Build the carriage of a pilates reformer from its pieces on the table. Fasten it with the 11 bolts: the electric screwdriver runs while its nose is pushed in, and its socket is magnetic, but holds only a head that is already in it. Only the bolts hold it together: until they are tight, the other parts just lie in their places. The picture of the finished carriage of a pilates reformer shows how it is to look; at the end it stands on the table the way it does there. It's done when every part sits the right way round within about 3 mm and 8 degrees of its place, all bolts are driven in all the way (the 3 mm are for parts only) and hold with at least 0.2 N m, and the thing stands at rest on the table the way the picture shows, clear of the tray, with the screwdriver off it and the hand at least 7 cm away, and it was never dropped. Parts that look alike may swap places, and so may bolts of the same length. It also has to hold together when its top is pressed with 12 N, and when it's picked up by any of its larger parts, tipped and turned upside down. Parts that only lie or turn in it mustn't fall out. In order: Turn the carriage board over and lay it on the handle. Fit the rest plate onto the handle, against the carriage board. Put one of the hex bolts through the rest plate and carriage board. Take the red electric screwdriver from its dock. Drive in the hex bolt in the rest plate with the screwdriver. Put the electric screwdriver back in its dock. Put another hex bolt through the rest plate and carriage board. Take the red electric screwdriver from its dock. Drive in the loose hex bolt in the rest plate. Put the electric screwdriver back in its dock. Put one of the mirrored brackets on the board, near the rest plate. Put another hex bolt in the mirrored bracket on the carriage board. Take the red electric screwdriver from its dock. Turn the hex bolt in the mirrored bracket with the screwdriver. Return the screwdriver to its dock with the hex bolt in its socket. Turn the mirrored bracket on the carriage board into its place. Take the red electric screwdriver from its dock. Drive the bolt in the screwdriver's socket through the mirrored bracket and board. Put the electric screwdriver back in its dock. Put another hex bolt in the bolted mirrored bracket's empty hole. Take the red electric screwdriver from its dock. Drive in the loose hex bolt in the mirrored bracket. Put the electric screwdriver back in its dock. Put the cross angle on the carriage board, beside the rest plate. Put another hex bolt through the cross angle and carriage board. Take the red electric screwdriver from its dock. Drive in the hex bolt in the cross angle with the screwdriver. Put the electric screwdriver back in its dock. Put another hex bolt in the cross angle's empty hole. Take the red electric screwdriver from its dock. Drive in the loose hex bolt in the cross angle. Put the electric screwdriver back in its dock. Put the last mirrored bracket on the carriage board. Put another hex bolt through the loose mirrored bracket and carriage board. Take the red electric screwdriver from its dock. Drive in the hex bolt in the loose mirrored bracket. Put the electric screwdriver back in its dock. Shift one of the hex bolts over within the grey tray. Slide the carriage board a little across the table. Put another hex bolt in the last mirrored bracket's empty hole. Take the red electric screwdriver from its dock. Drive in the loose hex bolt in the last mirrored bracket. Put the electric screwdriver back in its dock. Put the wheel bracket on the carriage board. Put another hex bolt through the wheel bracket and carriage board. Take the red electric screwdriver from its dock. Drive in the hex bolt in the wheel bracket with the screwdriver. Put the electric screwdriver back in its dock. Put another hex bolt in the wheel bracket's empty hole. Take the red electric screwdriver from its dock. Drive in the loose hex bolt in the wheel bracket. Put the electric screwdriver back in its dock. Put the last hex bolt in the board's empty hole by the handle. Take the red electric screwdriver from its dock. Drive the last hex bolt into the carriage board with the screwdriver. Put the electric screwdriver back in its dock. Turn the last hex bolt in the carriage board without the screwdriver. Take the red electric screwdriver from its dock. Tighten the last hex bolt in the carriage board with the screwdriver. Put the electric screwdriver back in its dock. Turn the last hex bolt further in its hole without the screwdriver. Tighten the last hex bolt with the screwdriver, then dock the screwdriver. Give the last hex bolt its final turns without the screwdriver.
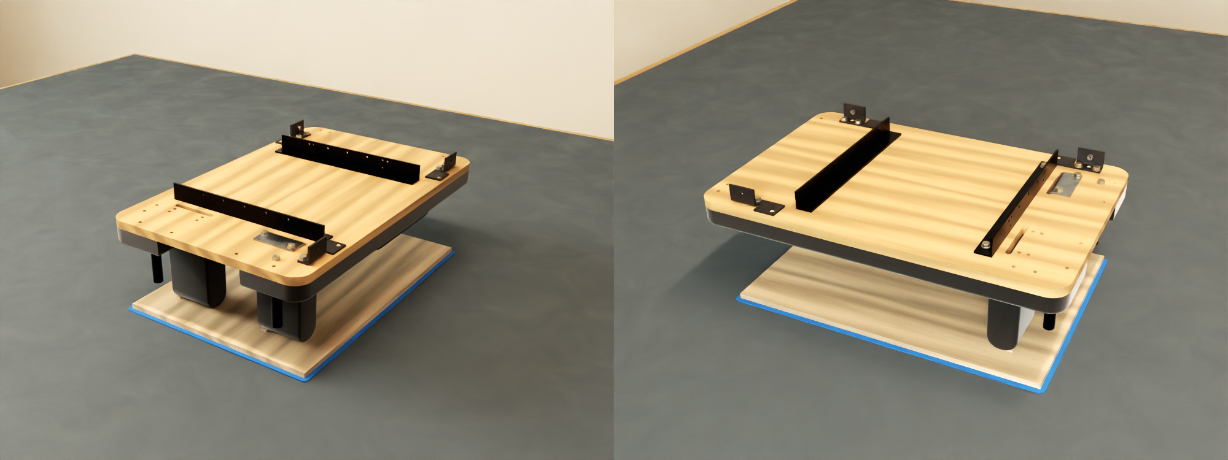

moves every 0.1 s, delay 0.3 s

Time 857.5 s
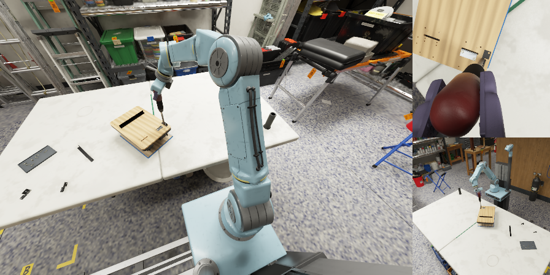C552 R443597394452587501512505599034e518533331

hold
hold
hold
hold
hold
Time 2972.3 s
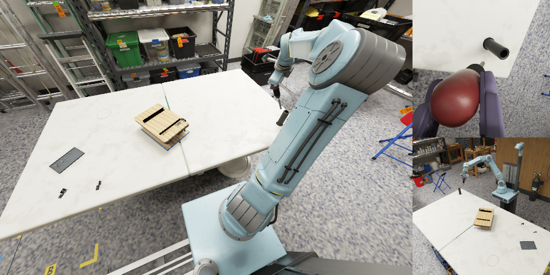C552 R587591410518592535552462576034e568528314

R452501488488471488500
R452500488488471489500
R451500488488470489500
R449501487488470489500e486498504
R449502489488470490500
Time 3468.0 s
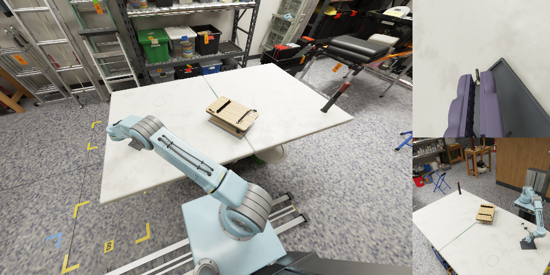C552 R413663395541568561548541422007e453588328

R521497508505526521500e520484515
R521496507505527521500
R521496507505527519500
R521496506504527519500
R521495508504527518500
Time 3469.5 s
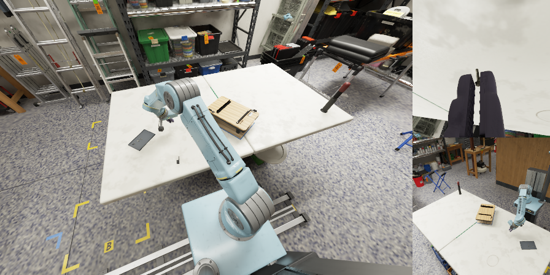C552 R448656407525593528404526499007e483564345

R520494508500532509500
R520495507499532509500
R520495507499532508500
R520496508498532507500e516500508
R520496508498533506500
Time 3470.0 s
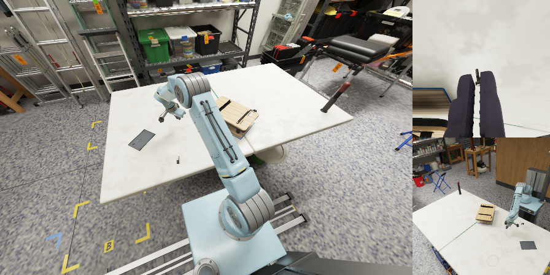C552 R459653412519597516417507555007e492562348

R521497509497533505500
R521496509497533504500
R522495509497533503500
R521494507496533503500
R519493507496532502500
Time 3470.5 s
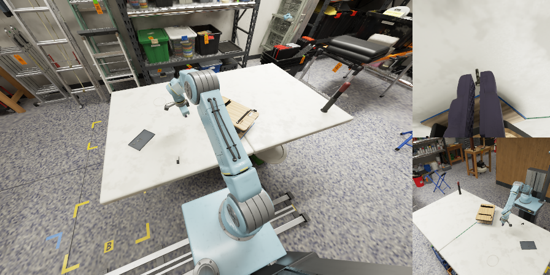C552 R470651416512599503465502594007e499562352

R519493508496533501500e512505508
R520494507495533500500
R521495506494533499500
R521495507494532498500
R520495507494532498500
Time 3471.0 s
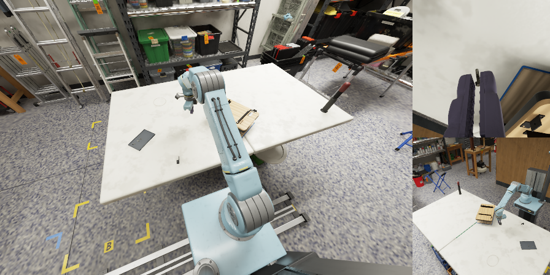C552 R481647421505599490527508596007e505563356

R520495508493532497500
R521495508493532496500
R521495507492532495500
R521494507492531494500
R521495508492531493500
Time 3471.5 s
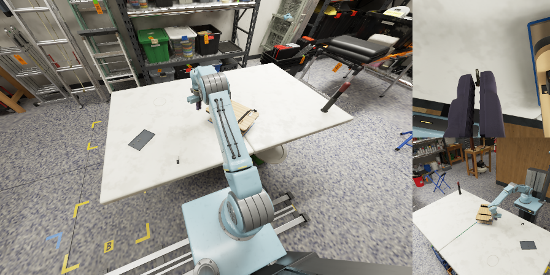C552 R492644425498597477578516560007e509569360

R520495509491531492500
R519495508491528493500
R516497506492525493500
R513497503494519494500
R509499502495514495500
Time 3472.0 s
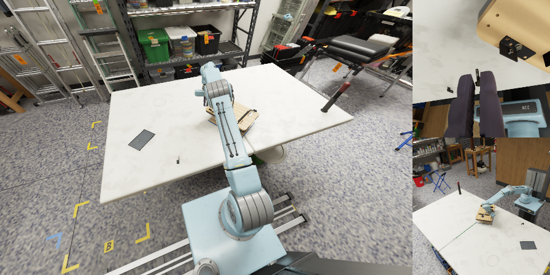C552 R504641429491593465599510502007e515579367

R506504502497508497500
R503507501499504499500
R501506500
R499503500
R499502500
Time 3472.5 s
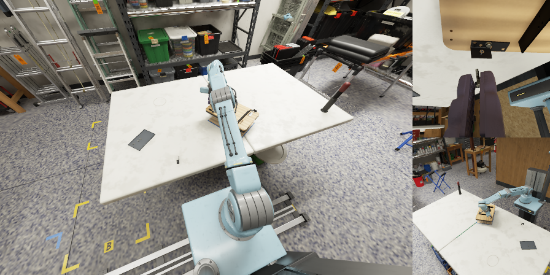C552 R511640431488590459595499469007e520589371

hold
R500500500
hold
hold
hold
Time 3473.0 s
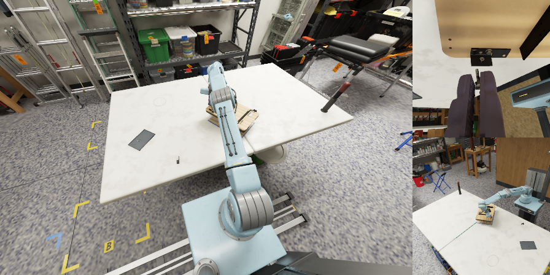C552 R511642431487590459595499468007e520589371

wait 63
R500502500
R500507500
R500510500499501499500
R500509501
R500507501500500500500
R500505500
R500503500
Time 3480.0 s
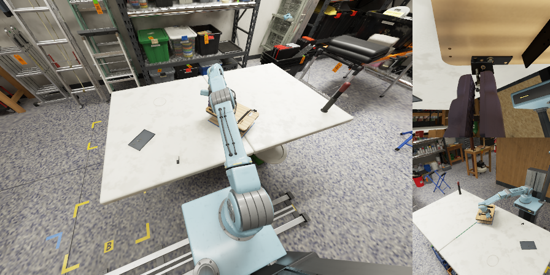C552 R511645431488590458594498467007e520590371

hold
hold
hold
hold
hold
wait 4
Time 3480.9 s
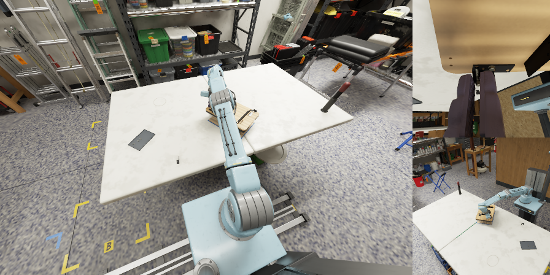C552 R511647431488590458594498467007e520592371

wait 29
R500501500
R500502500
R500504500
R500505500e503507501
R500504500
hold
R499499500
hold
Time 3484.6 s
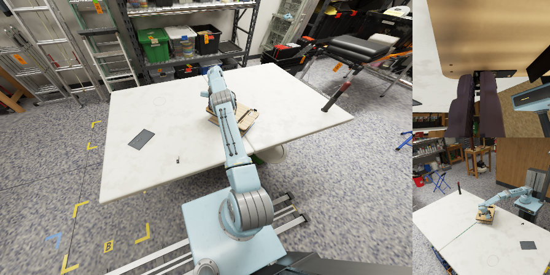C552 R511647431487590458594498467007e520591372

hold
hold
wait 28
R500498500
R500495500
R500494500e500493500
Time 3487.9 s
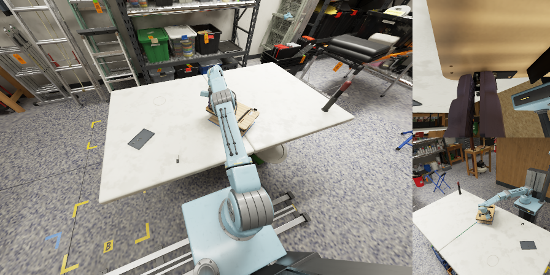C552 R511647431487590458594498467007e520592372

R500496500
hold
hold
hold
hold
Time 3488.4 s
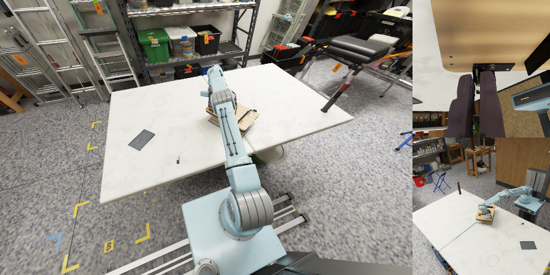C552 R511647431488590458594498467007e520592372

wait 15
R501500500498500502500
R502500500497500504500
hold
hold
hold
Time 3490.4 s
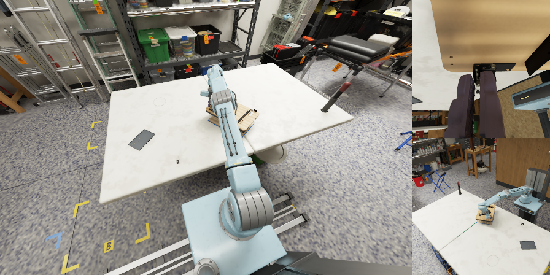C552 R511647431486589457594499467007e521593372

hold
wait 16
R499500500
R499501500500500499500
hold
R500500500
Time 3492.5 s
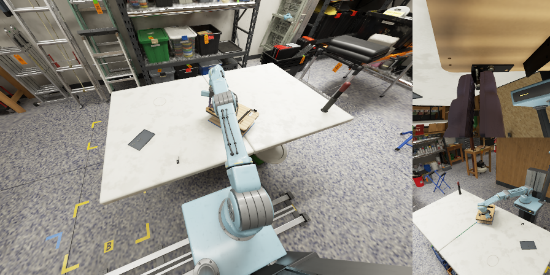C552 R511647431484588456594500467007e522595372

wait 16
R500501500
R500503500
R500505500
R500505500
R500503500e500506500
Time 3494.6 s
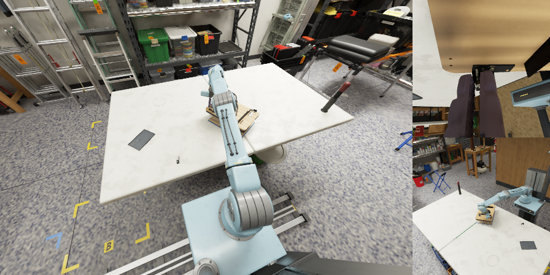C552 R511647431485589456594499467007e522595372

hold
hold
hold
hold
hold
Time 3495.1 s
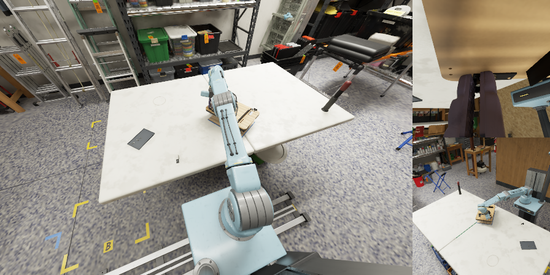C552 R511647431485588456594499467007e522595372

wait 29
R500501500
R500503500
hold
hold
hold
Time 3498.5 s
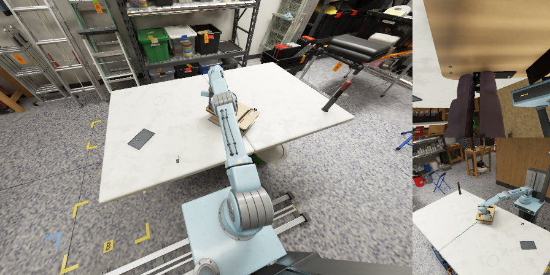C552 R511647431485588456594499467007e522595372

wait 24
R500500500500500500504
hold
hold
hold
hold
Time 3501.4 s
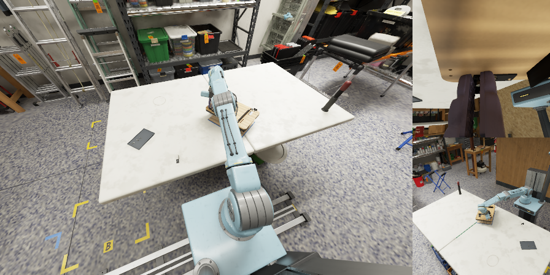C552 R511648431485588456594499467010e522595373

hold
hold
hold
hold
hold
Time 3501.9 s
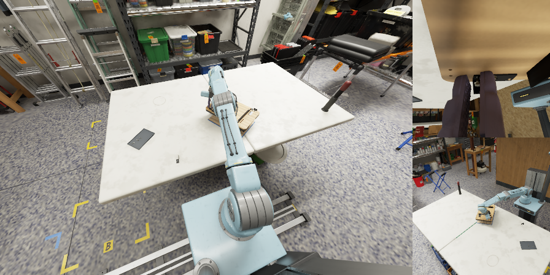C552 R511648431485588456594499467011e522595373

hold
hold
R500497500
R500492500
R500491500e500492500
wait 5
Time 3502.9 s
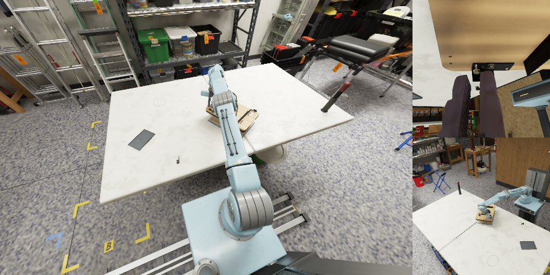C552 R511647431485589456594499467011e522595373

hold
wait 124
R500498500
R501492500
R504485500501500500535
R514481499503498501500
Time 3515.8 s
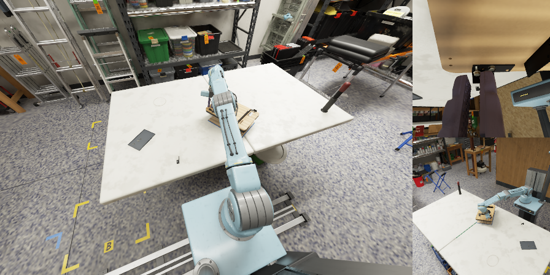C552 R511647431485588456594499467011e522595372

R525481497506496502500
R535484495509495503500
R540487494511494503500
R545488493513493502500
R548487493514493502500
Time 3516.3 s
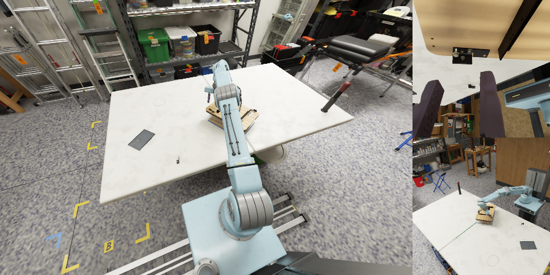C552 R519639430485591461596504471046e524585370

R549485494514493503500
R551484494514492502500
R549483493513492501500
R547482493513492501500
R548483493514492501500e528475479
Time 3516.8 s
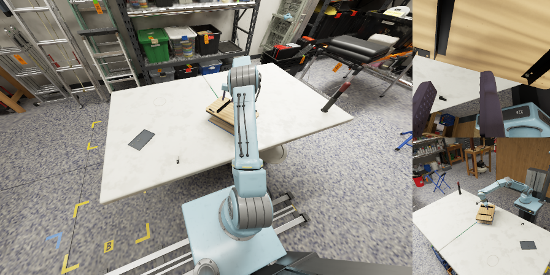C552 R544631426484597483598514486046e534561360

R549485492514492500500
R549485493514492500500
R550485494514492499500
R551484493514492499500
R550483493514492499500
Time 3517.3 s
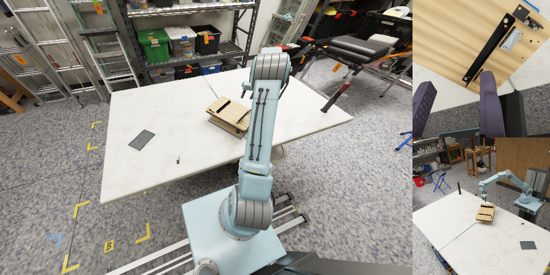C552 R571623422484599506599516505046e548548349

R550483493514493498500
R552482492514493498500e532496480
R548484493513493498500
R543486495511494497500
R532488497509495497500
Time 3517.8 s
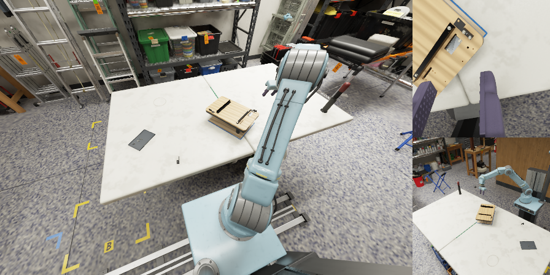C552 R598613418484594530597509523046e563542338

R524492498507496499500
R515495499504498499500
hold
R500500500
hold
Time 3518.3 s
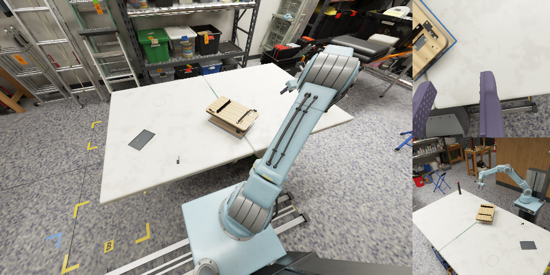C552 R618607415484588544594500534046e576542331

hold
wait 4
B500496500
B500489500
B500480501
B500473501
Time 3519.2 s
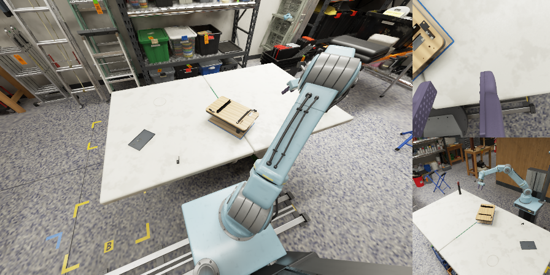C552 R618606415485588544594500534046e577542331

B501466501
B501459501
B500452501
B499446502
B500443502
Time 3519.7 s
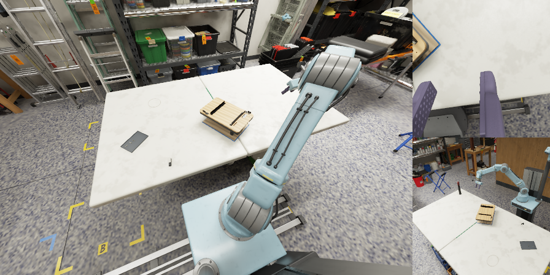C552 R618606415485588545594499534046e575542330

B501439502
R500501501 B500436502
B499433502
B499433502
B500433502
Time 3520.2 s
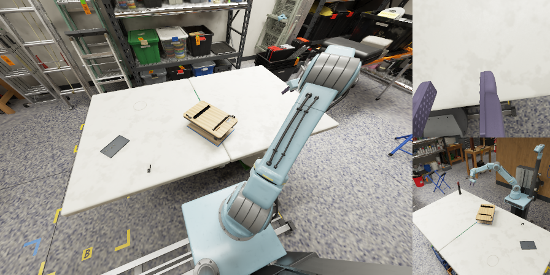C552 R618607415485588544594500534046e573542329

B500433502
B499435502
B499437502
B499440501
B499445501
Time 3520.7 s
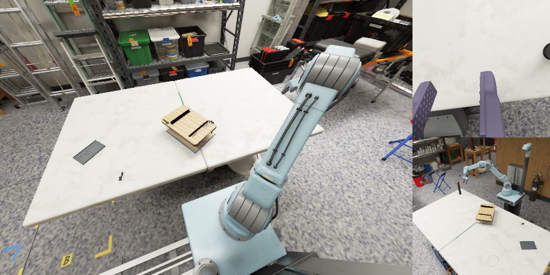C552 R618607415484588544594500534046e573542330

B499451502
B499456502
B500462501
B500468501
B499476501
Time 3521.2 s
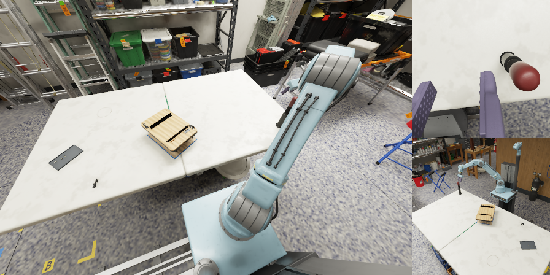C552 R618607415484588544594500534046e574542330

B499484500
B500493500
hold
hold
hold
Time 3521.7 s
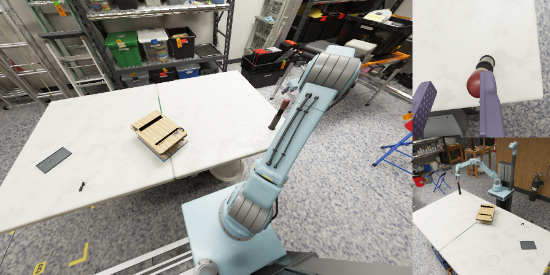C552 R618607415484588544594500534046e576542331

hold
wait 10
R502501499
R506502495500501500500
R509505493500502500500
R509510494500502500500
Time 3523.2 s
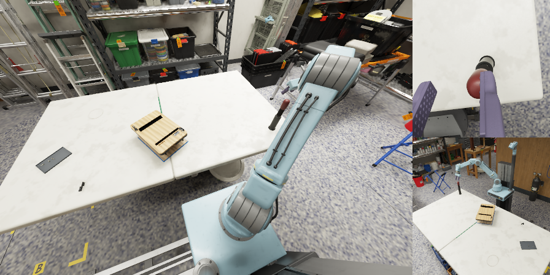C552 R618607415485588544594500534046e576542331

R505513497
R502510499
R501506499
R500504500
hold
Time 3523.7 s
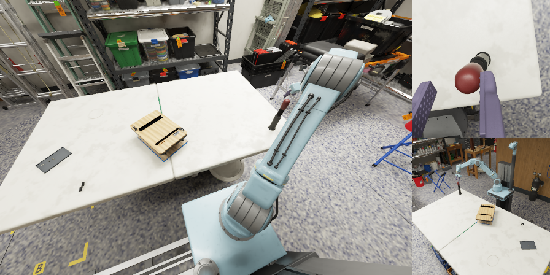C552 R622611413485588545595500531046e578543330

hold
hold
hold
hold
hold
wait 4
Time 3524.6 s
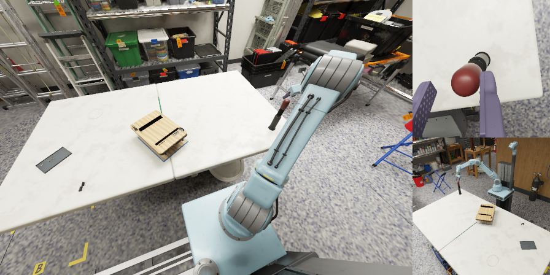C552 R622612413486588545595500531046e579543331

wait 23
R500501500
R500506500
R500511500501500500500
R500513500
R500514499501500500500
R500513499
R500511499
R499510499
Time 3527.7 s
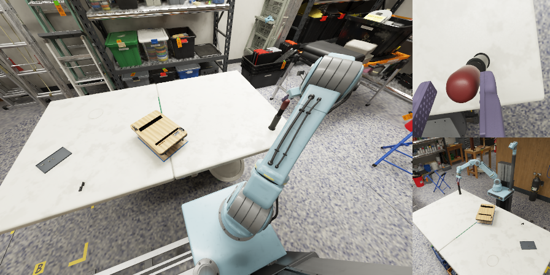C552 R622617413486588546595499531046e579544331

R499509499
R500509499
R501509500
R501509500
R500508500
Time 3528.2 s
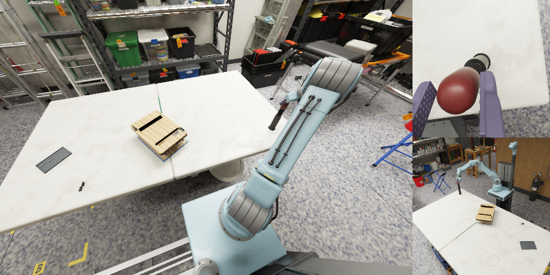C552 R621623412486588546595499531046e581545332

R498505500
R497502500
R497500500
R498500499
hold
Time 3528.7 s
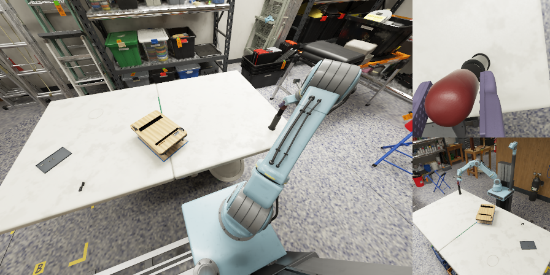C552 R621627412486588546595499531046e582547332

hold
R500500500500500500480
hold
hold
hold
hold
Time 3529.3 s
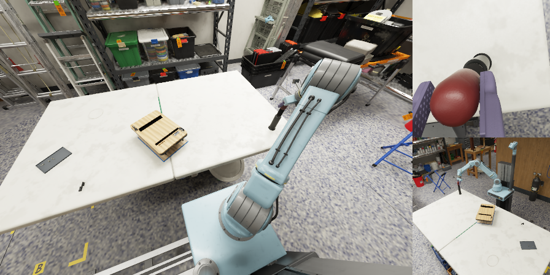C552 R621627412486588546595499531046e581546332

hold
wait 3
R500497500
R500494500
R501492500
R501493499
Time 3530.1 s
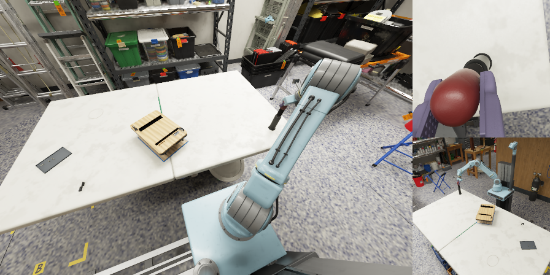C552 R620627412485588546595499531035e581546332

R500495499
hold
hold
hold
R500499500
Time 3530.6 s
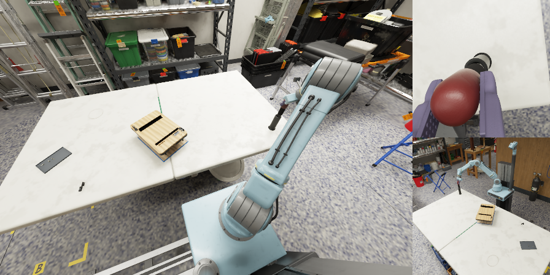C552 R620624412486588546595499531035e580545332

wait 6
R500497500
R500491499
R499483499
R498473499
R497465500
R498459500
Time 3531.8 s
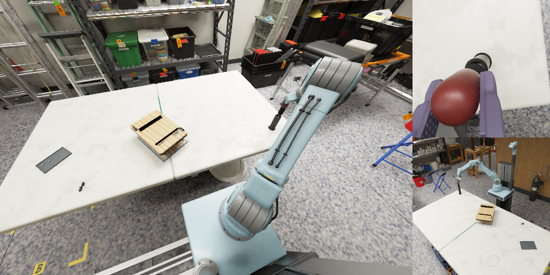C552 R620623412486588546595499531035e580545331

R499459501
R501461500
R501467500
R502475500
R498481499
